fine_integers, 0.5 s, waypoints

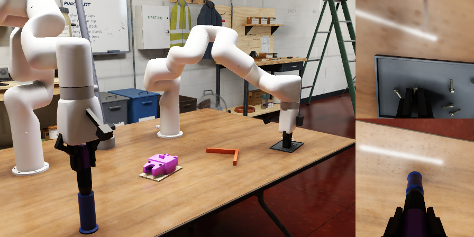R 573 -342 190, 0 0 -100, 16 -99 0, 32. L 553 575 28, -1 0 -100, -29 96 0, 8. Camera 1303 -649 472, -75 62 -24, 64 77 -2
57287,-34211,19019,31305,2561,-22,3199,55326,57536,2812,4561,-31005,-39,814

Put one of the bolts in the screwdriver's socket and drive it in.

57284,-34203,19004,31315,2565,-19,0,55279,57587,2505,4583,-31013,-45,312
